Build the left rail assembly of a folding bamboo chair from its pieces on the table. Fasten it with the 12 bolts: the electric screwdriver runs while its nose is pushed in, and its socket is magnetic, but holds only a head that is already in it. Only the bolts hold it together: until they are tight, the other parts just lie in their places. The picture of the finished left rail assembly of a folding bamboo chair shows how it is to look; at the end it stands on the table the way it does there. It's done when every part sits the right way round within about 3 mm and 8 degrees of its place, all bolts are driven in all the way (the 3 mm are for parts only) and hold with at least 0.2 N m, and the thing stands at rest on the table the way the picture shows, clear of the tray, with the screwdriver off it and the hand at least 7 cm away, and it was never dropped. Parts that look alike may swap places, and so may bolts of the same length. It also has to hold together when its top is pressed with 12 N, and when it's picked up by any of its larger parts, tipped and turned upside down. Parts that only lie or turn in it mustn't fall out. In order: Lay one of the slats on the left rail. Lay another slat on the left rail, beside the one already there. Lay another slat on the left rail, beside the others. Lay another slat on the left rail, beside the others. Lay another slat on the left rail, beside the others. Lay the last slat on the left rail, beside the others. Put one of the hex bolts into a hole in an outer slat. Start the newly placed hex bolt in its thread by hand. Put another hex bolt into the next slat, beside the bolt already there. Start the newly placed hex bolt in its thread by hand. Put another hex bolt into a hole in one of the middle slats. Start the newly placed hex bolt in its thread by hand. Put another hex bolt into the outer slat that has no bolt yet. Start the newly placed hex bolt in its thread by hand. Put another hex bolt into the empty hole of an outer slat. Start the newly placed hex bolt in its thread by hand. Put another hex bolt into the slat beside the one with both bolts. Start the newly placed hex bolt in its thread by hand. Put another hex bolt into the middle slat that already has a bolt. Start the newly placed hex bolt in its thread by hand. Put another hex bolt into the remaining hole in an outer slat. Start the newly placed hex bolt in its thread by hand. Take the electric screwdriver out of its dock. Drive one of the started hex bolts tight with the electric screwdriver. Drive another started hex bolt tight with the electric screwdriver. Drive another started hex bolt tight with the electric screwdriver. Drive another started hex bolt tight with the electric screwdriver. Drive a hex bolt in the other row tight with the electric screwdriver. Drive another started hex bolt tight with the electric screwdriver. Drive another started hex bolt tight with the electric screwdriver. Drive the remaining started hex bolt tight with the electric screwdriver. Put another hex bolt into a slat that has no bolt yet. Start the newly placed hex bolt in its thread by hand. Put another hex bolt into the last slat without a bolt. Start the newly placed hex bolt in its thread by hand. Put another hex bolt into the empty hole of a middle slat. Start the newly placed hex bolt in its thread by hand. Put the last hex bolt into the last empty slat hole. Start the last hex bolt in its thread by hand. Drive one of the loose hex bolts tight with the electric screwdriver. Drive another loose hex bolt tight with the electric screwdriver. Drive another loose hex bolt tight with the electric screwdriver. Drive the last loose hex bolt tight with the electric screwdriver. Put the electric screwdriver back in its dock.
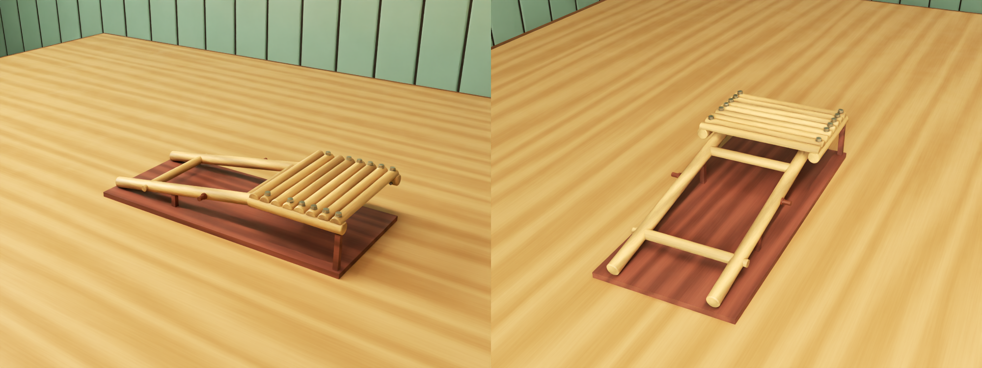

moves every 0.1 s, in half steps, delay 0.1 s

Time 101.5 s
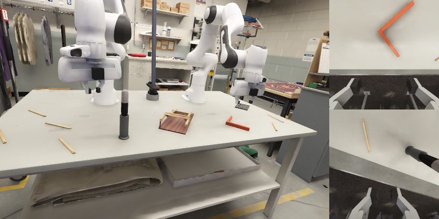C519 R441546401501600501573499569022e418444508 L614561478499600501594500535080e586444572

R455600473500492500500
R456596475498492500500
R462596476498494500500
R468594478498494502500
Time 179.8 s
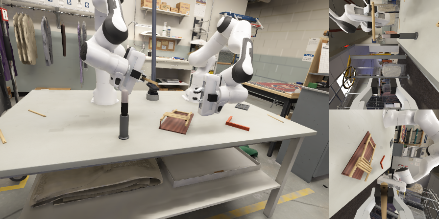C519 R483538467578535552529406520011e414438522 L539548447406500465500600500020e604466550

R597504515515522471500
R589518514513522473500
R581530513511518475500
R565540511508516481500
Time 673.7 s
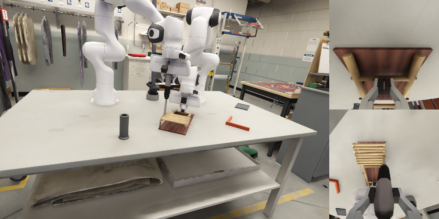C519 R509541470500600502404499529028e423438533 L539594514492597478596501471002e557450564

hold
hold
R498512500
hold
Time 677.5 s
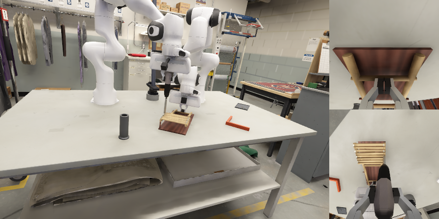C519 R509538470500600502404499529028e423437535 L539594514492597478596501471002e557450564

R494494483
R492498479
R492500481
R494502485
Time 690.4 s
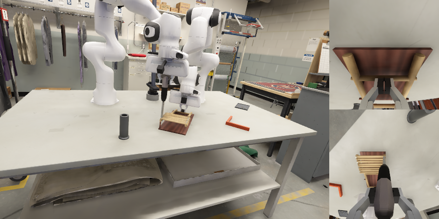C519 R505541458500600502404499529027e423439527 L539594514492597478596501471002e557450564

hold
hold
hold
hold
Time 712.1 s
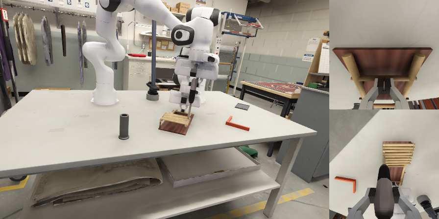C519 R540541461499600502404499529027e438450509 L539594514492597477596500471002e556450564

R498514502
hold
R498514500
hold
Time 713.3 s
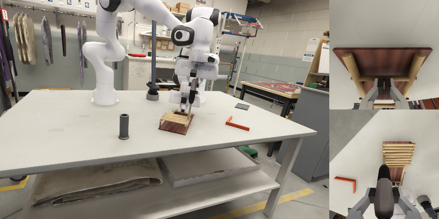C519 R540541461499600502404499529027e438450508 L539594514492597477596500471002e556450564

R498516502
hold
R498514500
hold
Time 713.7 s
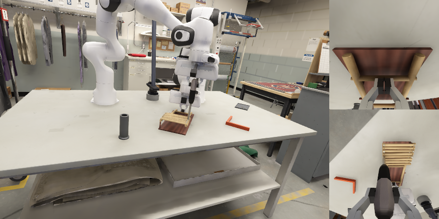C519 R540542461499600502404499529027e438450508 L539594514492597477596500471002e556450564

hold
hold
hold
R498514500
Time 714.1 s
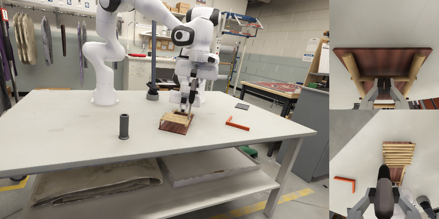C519 R540542461499600502404499528027e438450508 L539594514492597477596500471002e556450564

hold
hold
R498516502
hold
hold
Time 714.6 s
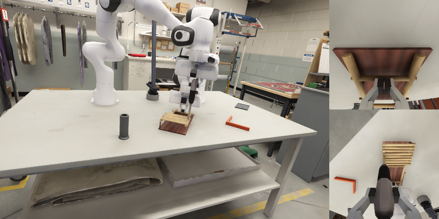C519 R540542461499600502404499529027e438450508 L539594514492597477596500471002e556450564

hold
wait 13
R498514500
R498510502
R498508502
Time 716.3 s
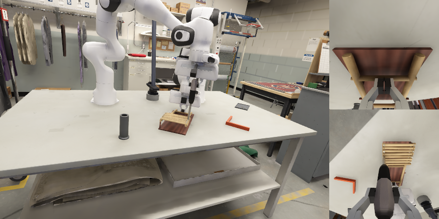C519 R540542461499600502404499529027e438450508 L539594514492597477596500471002e556450564

R498502502
R496498500
R496494500
R496490500
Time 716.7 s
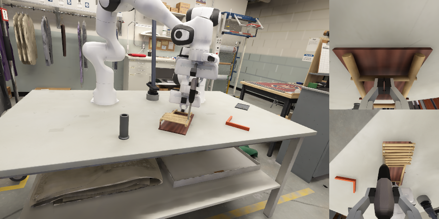C519 R539541461500600502404499529027e437450509 L539594514492597477596500471002e556450564

R498484500
R500480496
R501484492
R497492488
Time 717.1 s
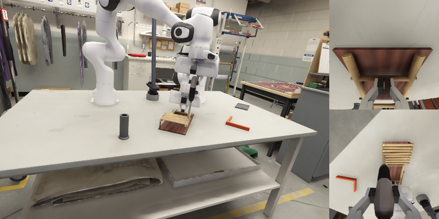C519 R539538461499600502404499529027e437449510 L539594514492597477596500471002e556450564

R494494483
R492498481
R494500483
R496500485
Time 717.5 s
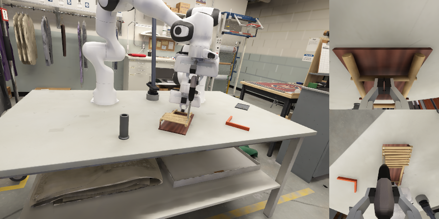C519 R538537457499600502404499529027e437449509 L539594514492597477596500471002e556450564

R497500488
R497500492
R498500496
R500500498
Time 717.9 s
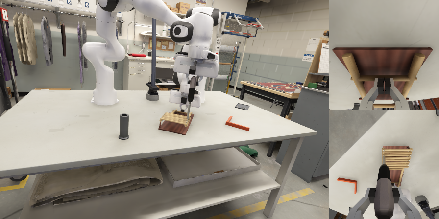C519 R537538455499600502404499529027e437450508 L539594514492597477596500471002e556450564

hold
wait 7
R500502500
R502508500
R502514500
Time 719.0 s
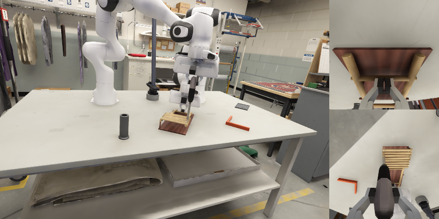C519 R537538455500600502404499529027e437450508 L539594514492597477596500471002e556450564

R500514500
R500514500
R500516500
hold
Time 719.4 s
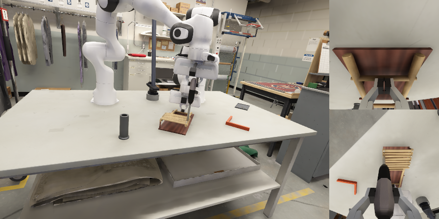C519 R538540455499600502404499529027e437451507 L539594514492597477596500471002e556450564

hold
R498512502
hold
R498514500
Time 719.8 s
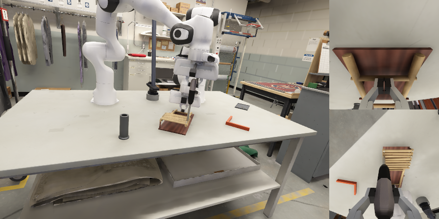C519 R538541455499600502404499529027e437451507 L539594514492597477596500471002e556450564

hold
hold
hold
hold
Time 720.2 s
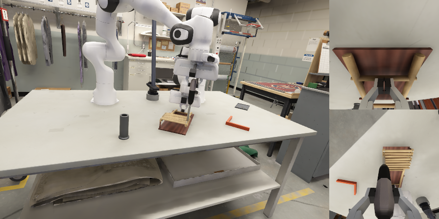C519 R538541455499600502404499529027e437451507 L539594514492597477596500471002e556450564

hold
hold
hold
hold
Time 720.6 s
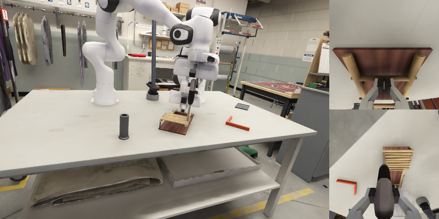C519 R538541455499600502404499529027e437451507 L539594514492597477596500471002e556450564

Re506500505
hold
R500512502
hold
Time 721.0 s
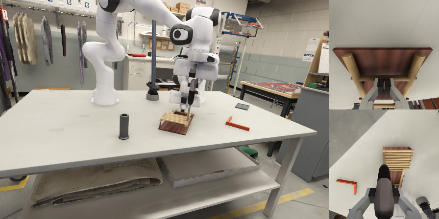C519 R538541455499600502404499529027e438451507 L539594514492597477596500471002e556450564

hold
hold
R498514500
hold
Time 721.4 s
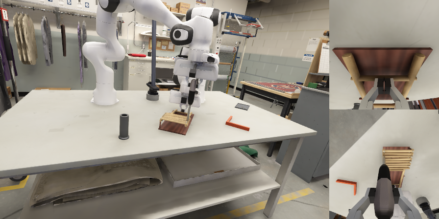C519 R538541455499600502404499529027e438451507 L539594514492597477596500471002e556450564

R498516500
hold
hold
hold
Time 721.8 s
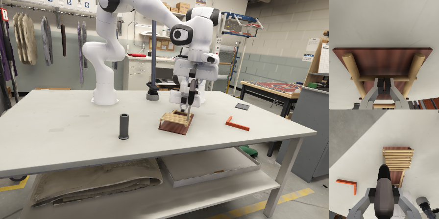C519 R538541455499600502404499529027e438451507 L539594514492597477596500471002e556450564

hold
hold
hold
hold
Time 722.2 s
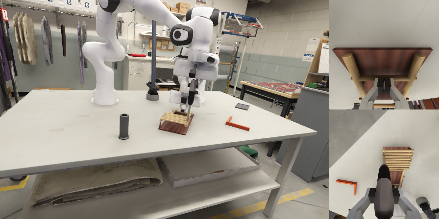C519 R538541455499600502404499529027e438451507 L539594514492597477596500471002e556450564

R500516502
hold
hold
hold
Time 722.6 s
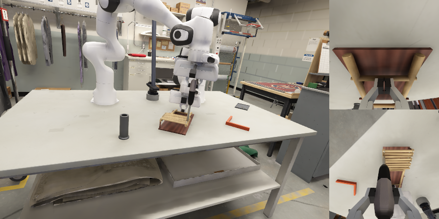C519 R538541455499600502404498529027e438451507 L539594514492597477596500471002e556450564

hold
hold
hold
hold
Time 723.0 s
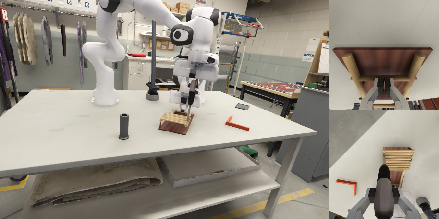C519 R538542455499600502404499529027e438451507 L539594514492597477596500471002e556450564

R498516500
hold
hold
hold
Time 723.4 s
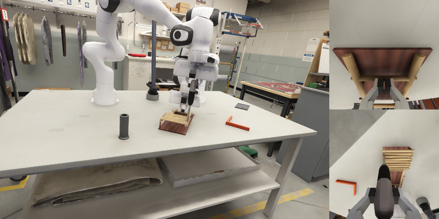C519 R538542455499600502404498529027e438451507 L539594514492597477596500471002e556450564

hold
hold
hold
hold
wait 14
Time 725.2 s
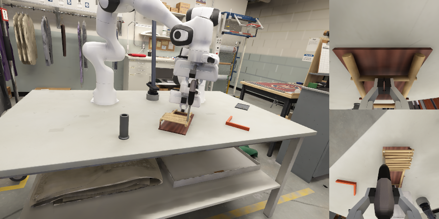C519 R538542455499600502404499529027e438451507 L539594514492597477596500471002e556450564

hold
hold
R498514500
R498512500
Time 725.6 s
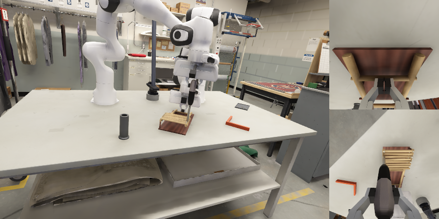C519 R538542455499600502404499529027e438451507 L539594514492597477596500471002e556450564

R498508500
R500504500
R500500502
R500496502
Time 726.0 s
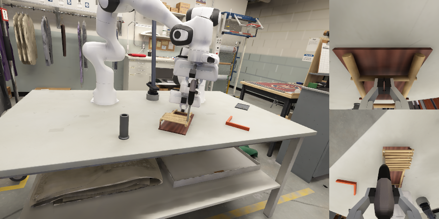C519 R538541455499600502404499529027e438451507 L539594514492597477596500471002e556450564

R500490502
R500488498
R498482496
R497484492
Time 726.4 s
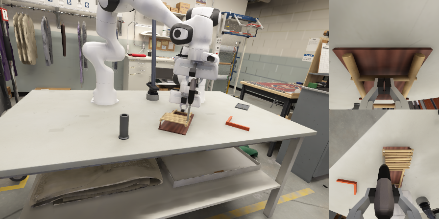C519 R538540455499600502404499529027e438450508 L539594514492597477596500471002e556450564

R495488487
R494494481
R492498479
R494500481
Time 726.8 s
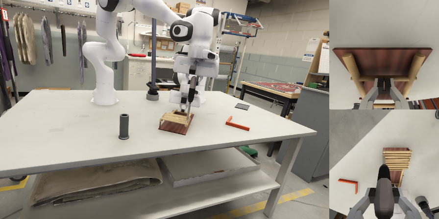C519 R537537452500600502404499529027e437450508 L539594514492597477596500471002e556450564

R496500485
R495500489
R497502494
R498500496
